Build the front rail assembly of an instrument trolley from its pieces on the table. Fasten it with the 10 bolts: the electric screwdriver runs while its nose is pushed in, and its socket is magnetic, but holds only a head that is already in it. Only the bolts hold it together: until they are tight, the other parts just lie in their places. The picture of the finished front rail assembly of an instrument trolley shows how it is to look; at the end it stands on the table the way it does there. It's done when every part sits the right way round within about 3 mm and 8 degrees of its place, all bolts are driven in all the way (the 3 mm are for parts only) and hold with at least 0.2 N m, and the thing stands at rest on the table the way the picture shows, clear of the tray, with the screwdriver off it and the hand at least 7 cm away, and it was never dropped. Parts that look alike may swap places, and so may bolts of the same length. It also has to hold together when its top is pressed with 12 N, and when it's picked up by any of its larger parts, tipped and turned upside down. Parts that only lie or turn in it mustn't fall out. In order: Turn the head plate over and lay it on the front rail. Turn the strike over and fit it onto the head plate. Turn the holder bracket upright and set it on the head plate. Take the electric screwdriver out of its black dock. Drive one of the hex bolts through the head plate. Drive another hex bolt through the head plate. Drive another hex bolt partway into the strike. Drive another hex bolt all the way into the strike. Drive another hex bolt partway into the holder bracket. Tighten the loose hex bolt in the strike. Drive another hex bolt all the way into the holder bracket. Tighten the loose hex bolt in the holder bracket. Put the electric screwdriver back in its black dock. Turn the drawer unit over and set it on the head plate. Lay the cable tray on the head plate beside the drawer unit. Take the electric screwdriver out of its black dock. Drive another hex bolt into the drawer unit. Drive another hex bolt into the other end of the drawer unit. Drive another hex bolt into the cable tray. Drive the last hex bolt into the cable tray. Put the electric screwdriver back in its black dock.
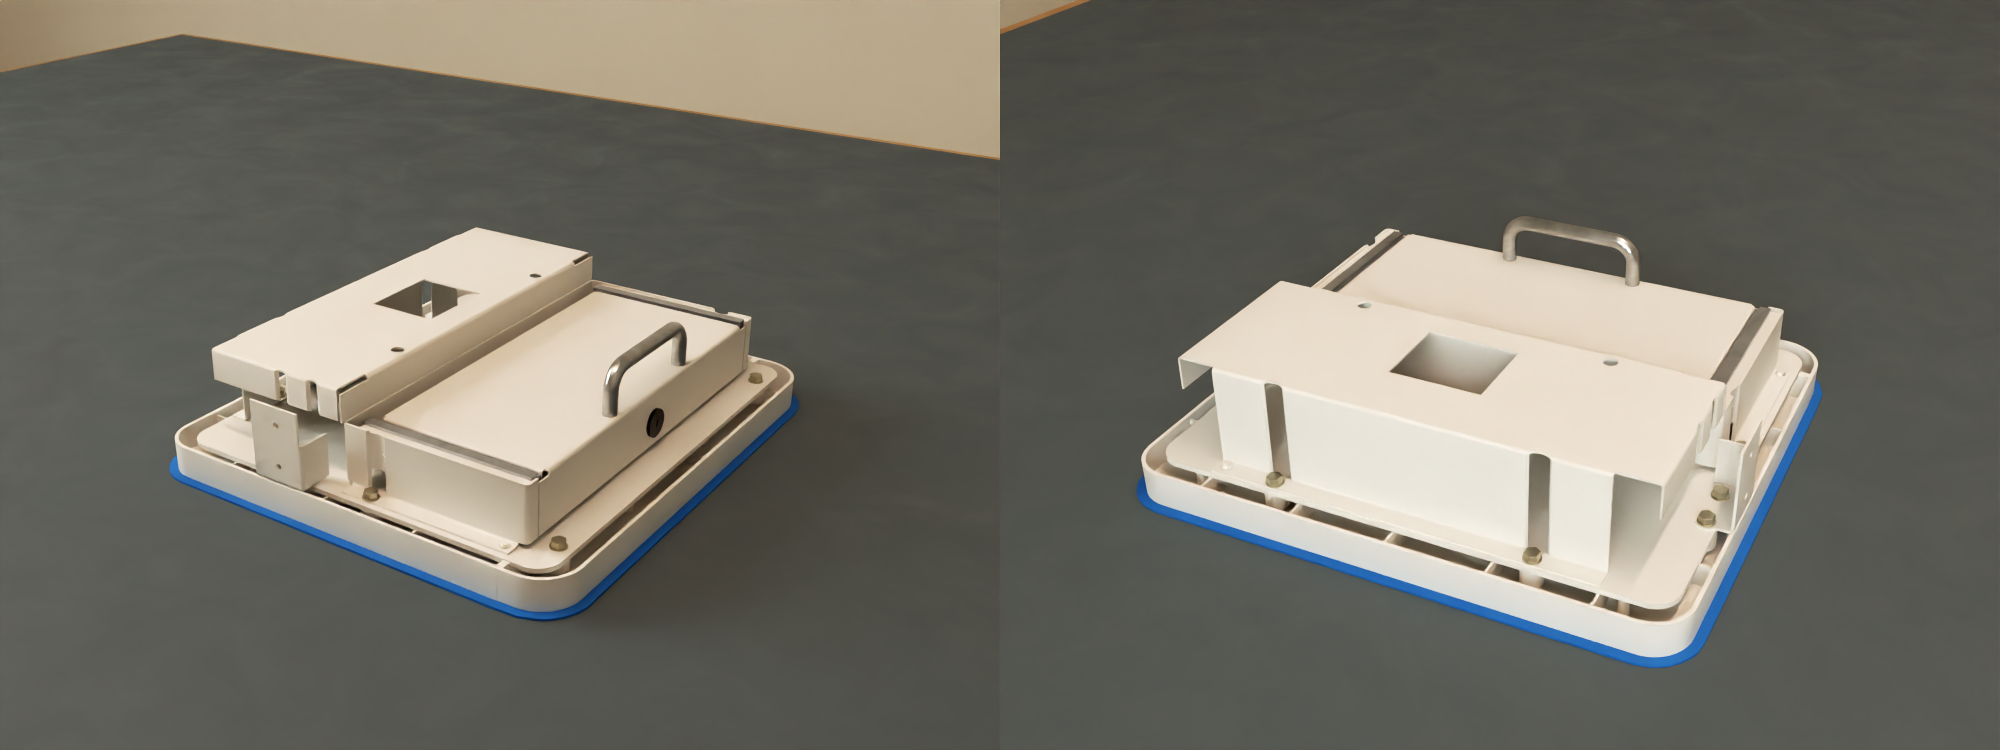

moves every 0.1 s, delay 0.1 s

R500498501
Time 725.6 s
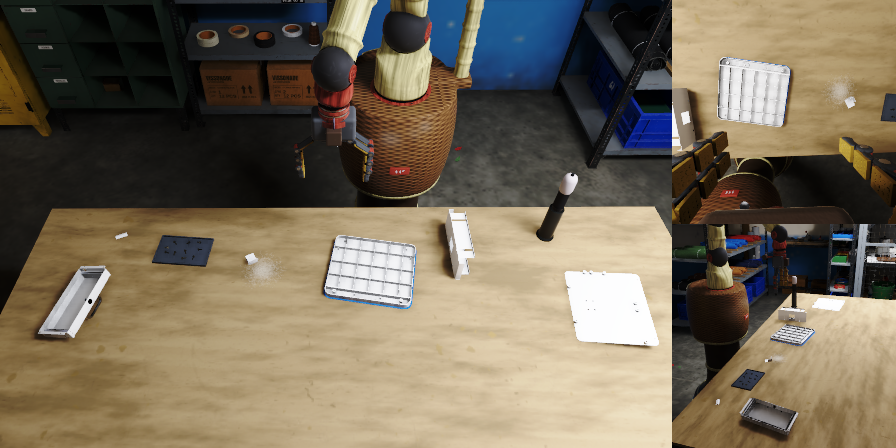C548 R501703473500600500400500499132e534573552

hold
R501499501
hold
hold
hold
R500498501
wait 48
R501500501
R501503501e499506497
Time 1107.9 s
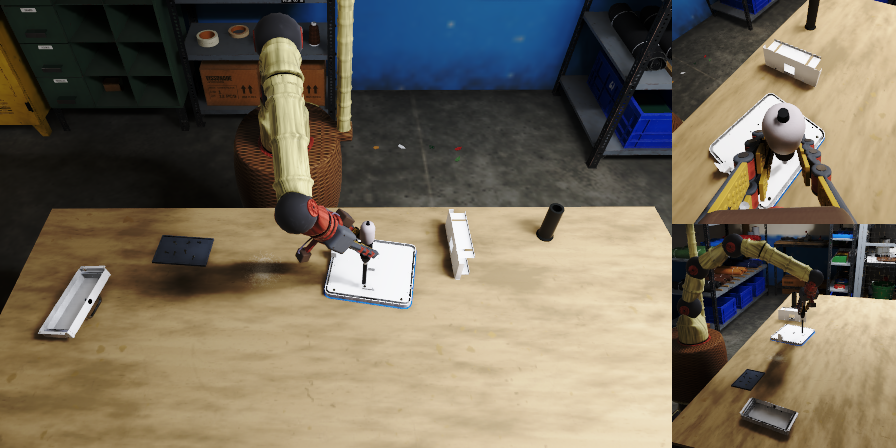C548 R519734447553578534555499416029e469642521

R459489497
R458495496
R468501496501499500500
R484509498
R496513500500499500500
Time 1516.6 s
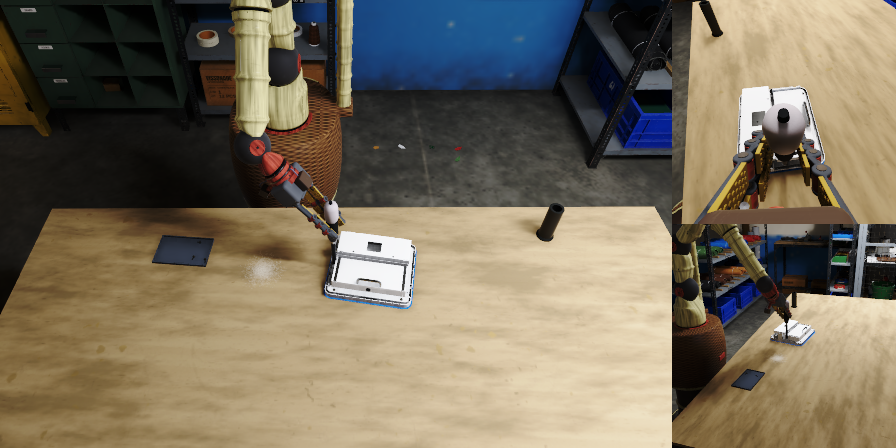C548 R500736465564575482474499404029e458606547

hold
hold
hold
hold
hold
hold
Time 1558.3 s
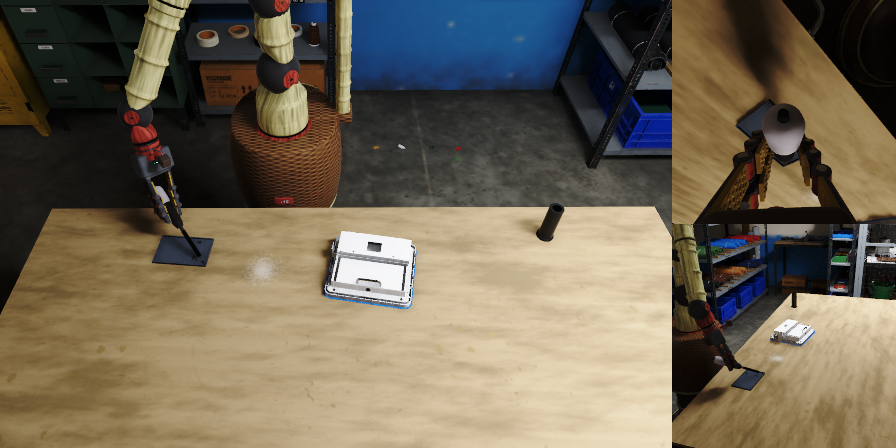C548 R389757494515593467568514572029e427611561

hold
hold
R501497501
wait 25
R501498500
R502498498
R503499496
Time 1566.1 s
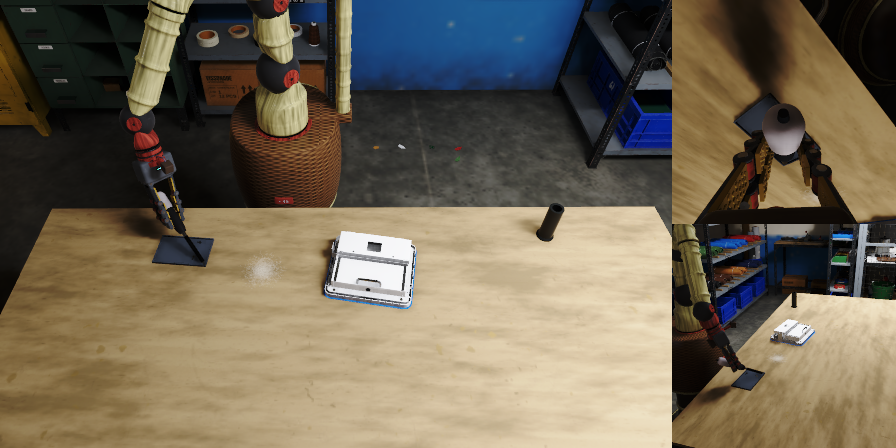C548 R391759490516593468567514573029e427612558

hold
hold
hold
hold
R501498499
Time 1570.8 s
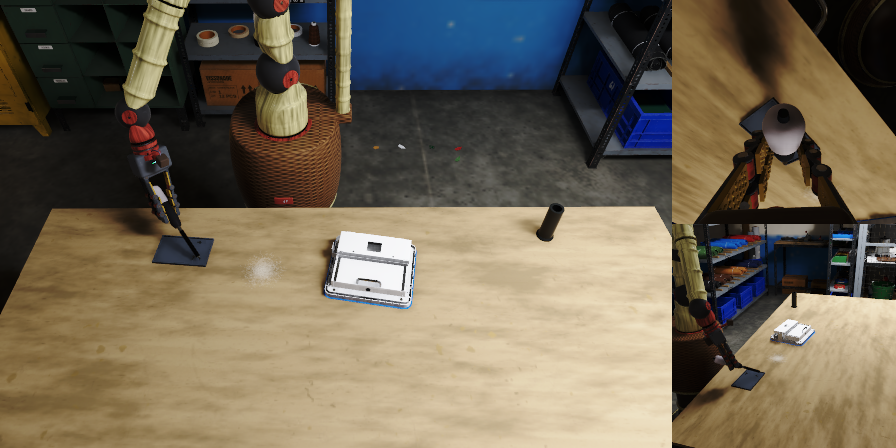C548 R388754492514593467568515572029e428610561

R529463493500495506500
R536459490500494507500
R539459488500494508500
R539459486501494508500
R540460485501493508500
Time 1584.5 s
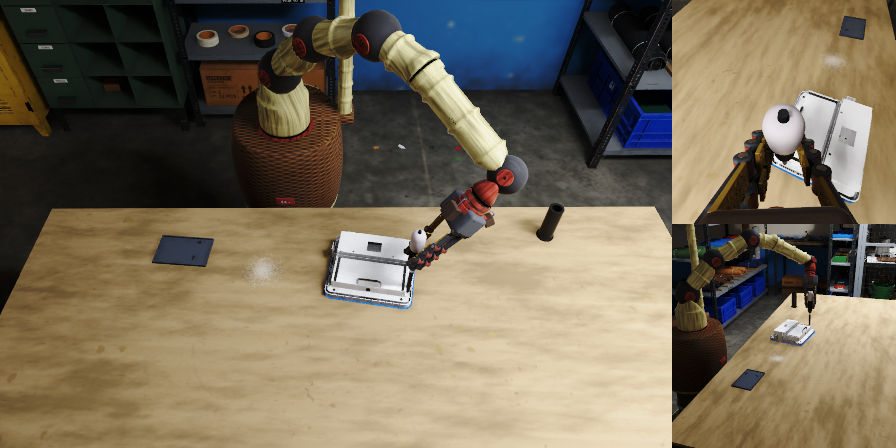C548 R549736441438576483472499596029e523642524

R498500501
R499498501
hold
R499496501
hold
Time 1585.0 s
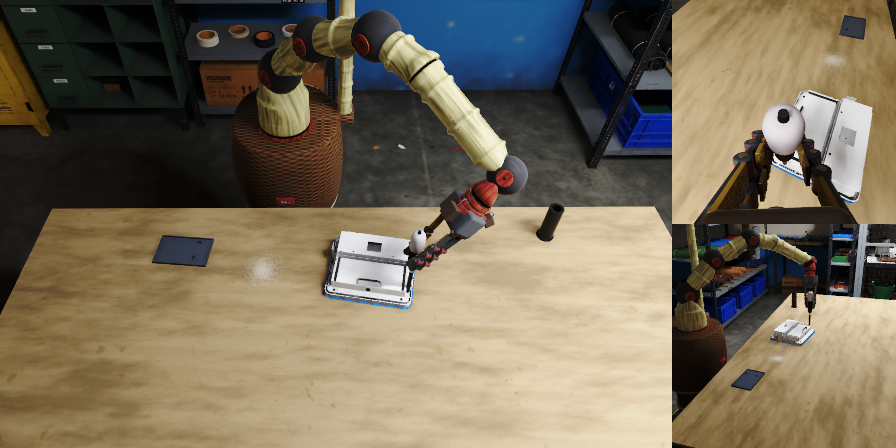C548 R548737441438576483472498596029e523642524

hold
hold
hold
hold
hold
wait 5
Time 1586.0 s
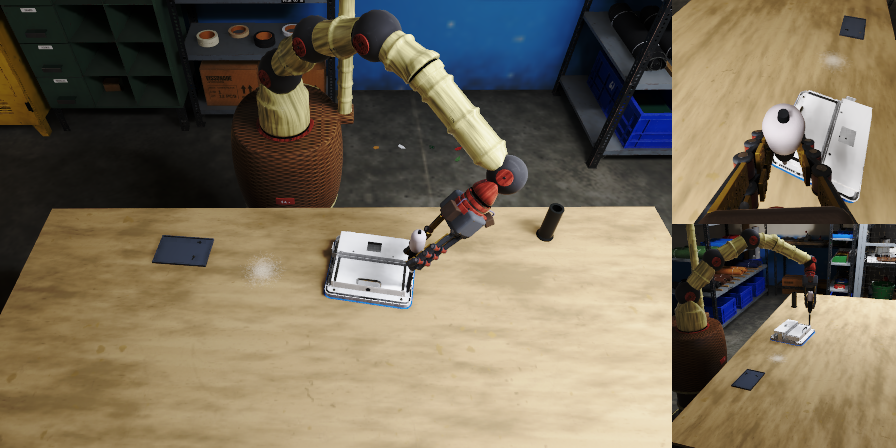C548 R548736441438576483472499596029e523642524

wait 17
R499498501
R500498501
R501499502
hold
R499499501
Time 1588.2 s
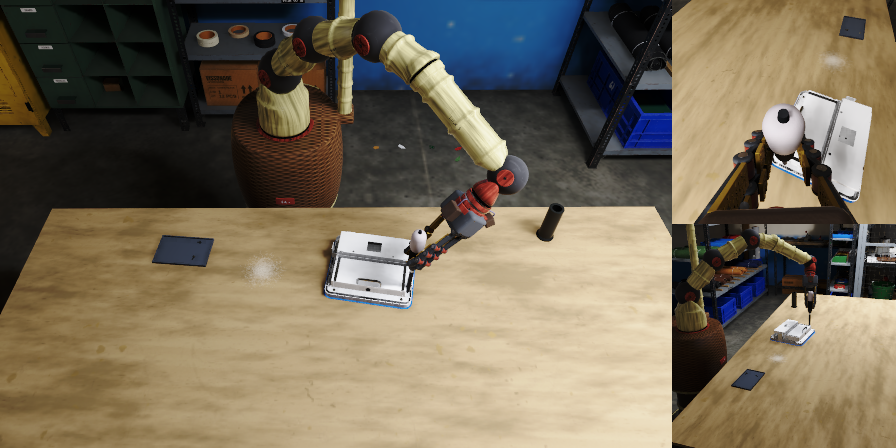C548 R549736441437576483472498596029e523642524

hold
R497498501
R498498501
hold
hold
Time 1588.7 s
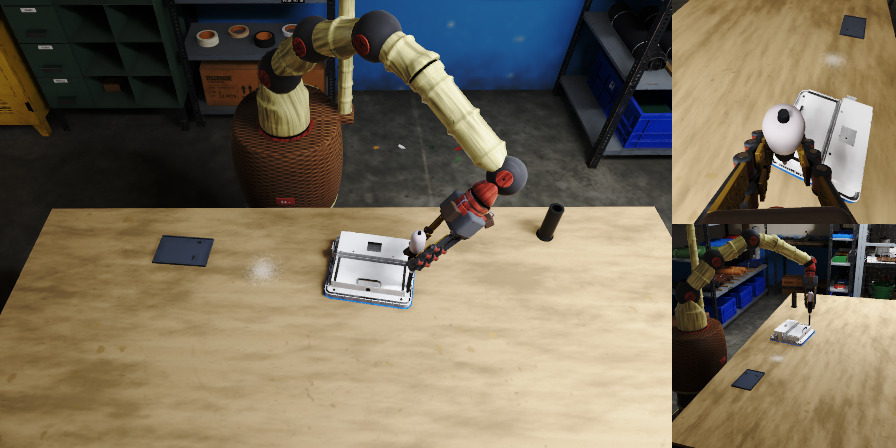C548 R548737441438576483472499596029e523642524

R499498501
hold
hold
hold
hold
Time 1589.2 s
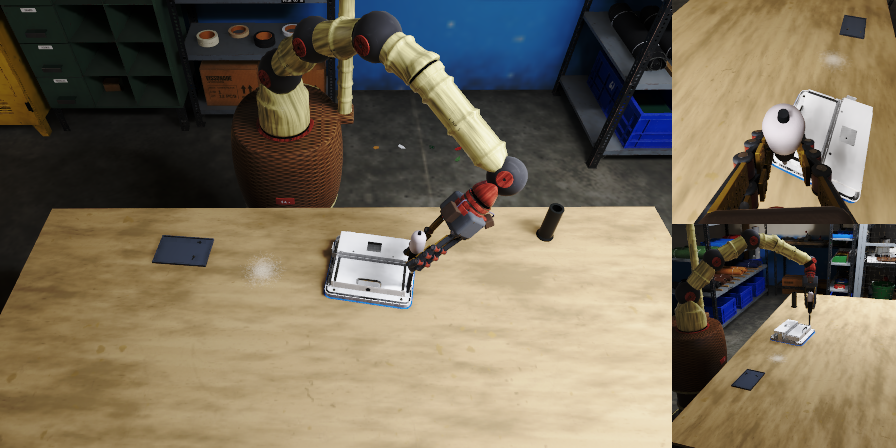C548 R549737441438576483472498596029e523642524

hold
hold
hold
hold
hold
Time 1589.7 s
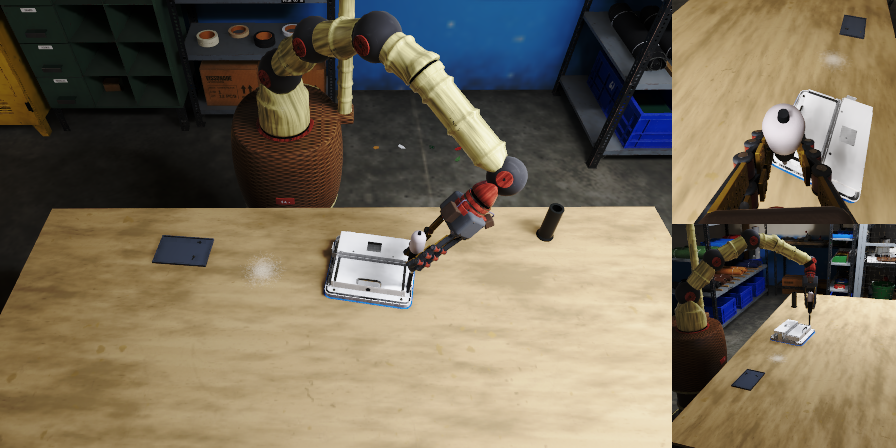C548 R549737441438576483472498596029e523642524

hold
hold
hold
hold
hold
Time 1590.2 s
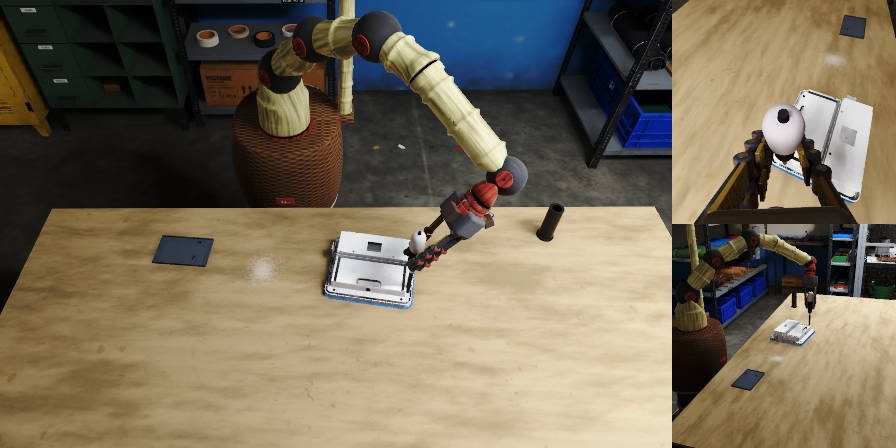C548 R549737441438576483472498596029e523642524

hold
hold
hold
hold
hold
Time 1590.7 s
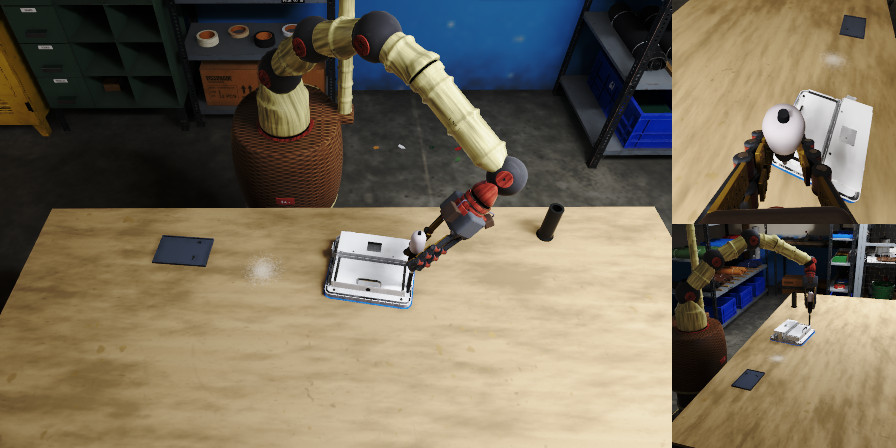C548 R549737441438576483472498596029e523642523

hold
hold
hold
hold
hold
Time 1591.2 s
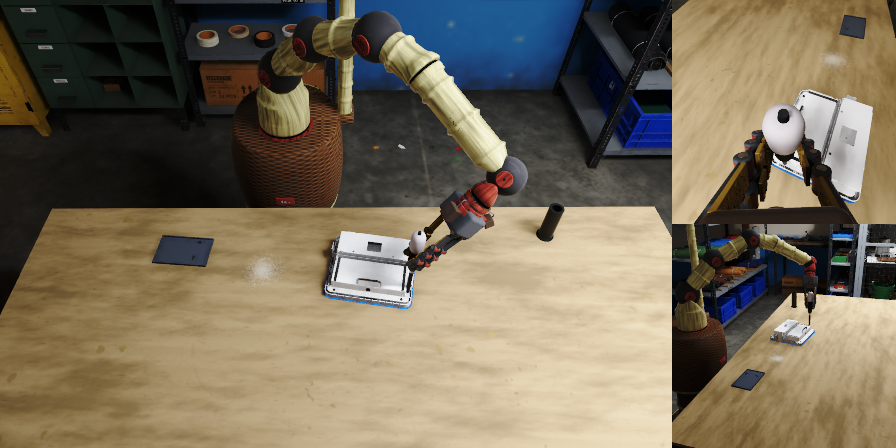C548 R549737441438576483472498596029e523642523

hold
hold
hold
R499498501
R499499501
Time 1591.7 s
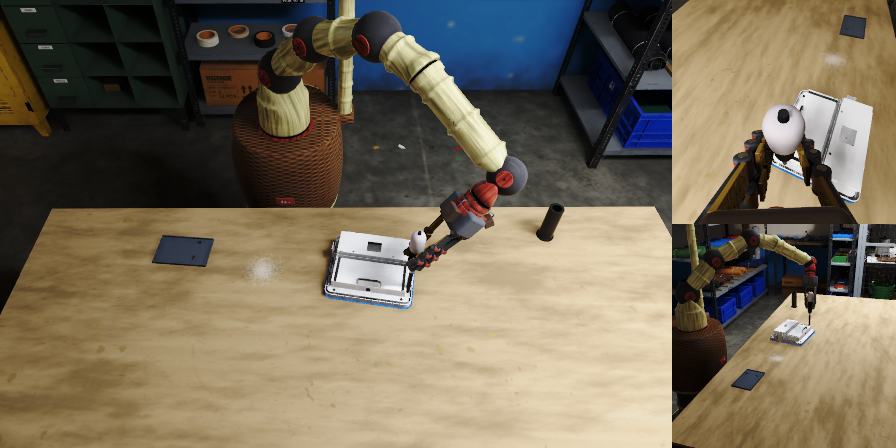C548 R549737441438576483472498596029e523642524

R499500502
R499500502
hold
R499497501
hold
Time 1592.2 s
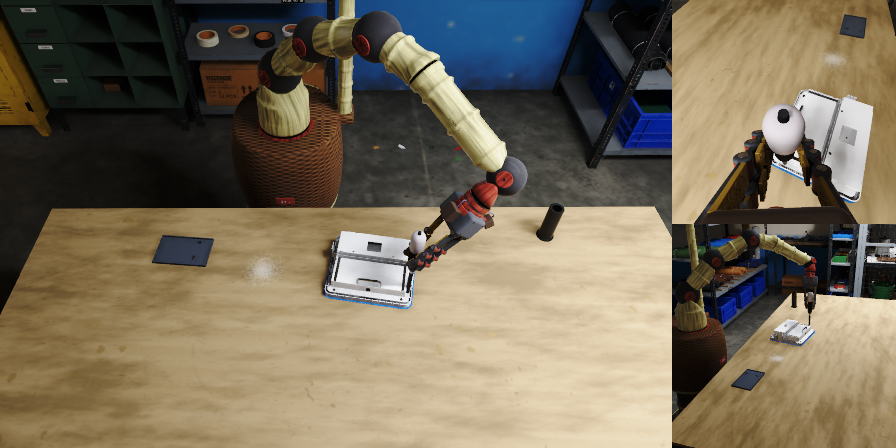C548 R549738441438576483472499596029e523643524

hold
hold
hold
hold
hold
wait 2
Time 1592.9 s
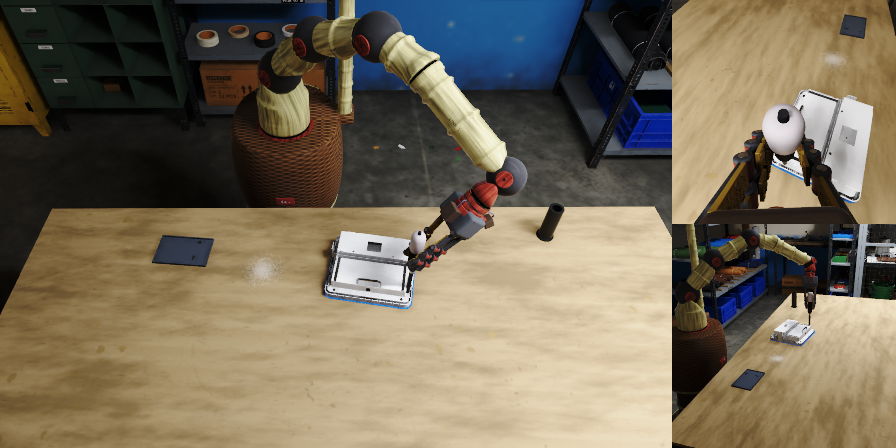C548 R549738441438576483472499596029e523642524

hold
hold
hold
R499498501
hold
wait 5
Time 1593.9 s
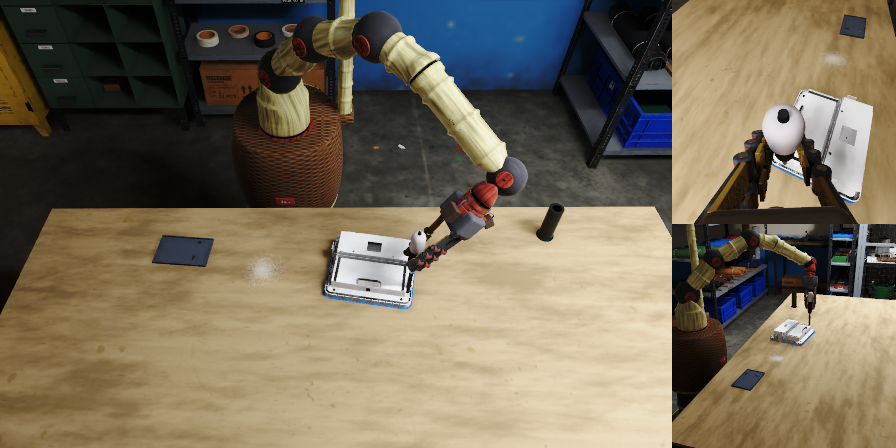C548 R549738441438576483472498596029e523643524

hold
hold
hold
hold
hold
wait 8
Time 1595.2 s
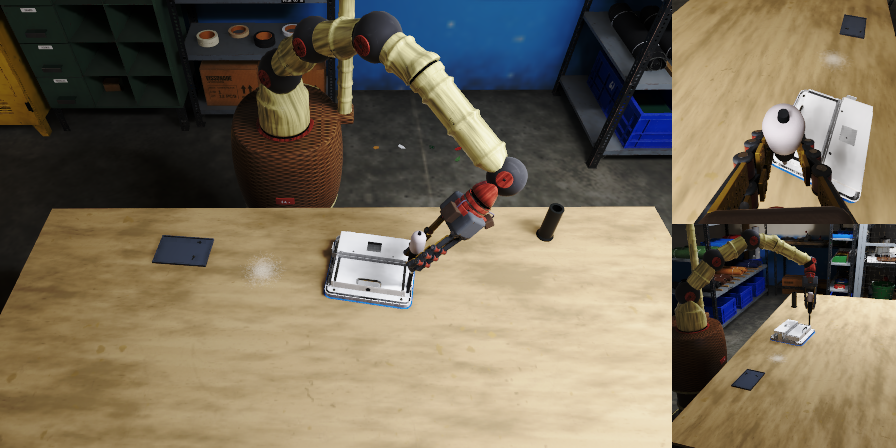C548 R549738441438576483472498596029e523643524

hold
hold
R500498501
R501498501
hold
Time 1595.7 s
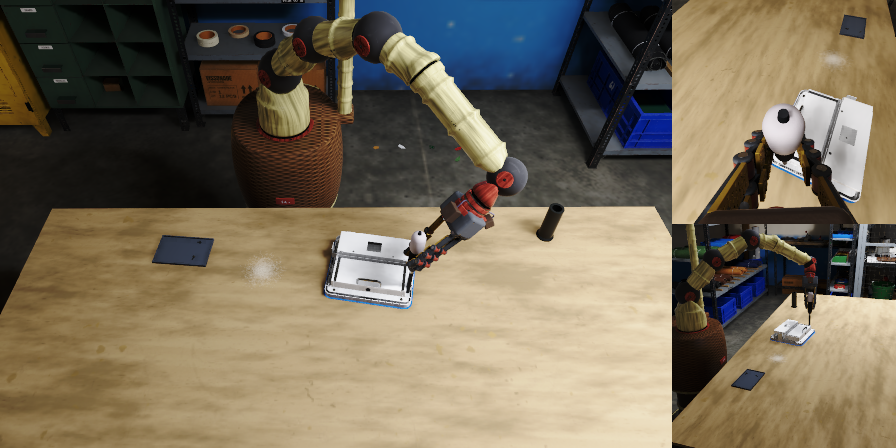C548 R549738441437576483472498596029e523643523

R501498501
R499498501
R497498501
R496498502
R498498503
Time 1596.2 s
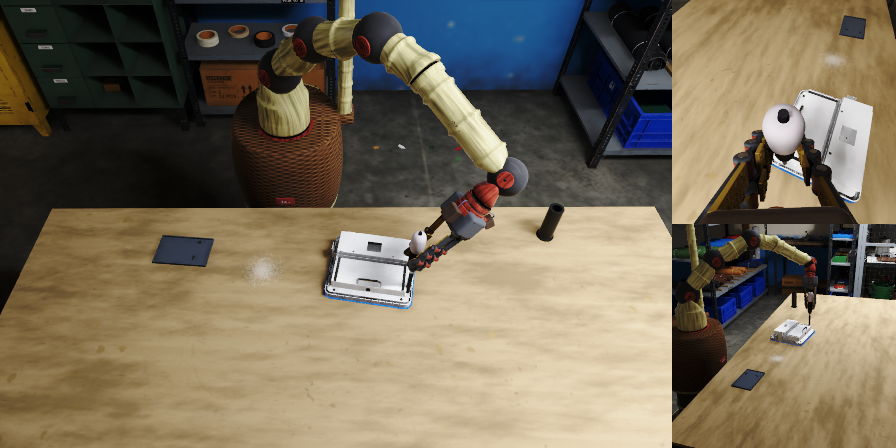C548 R549738441437576483472498596029e524643523

R499498502
R500499498
R499499497
hold
hold
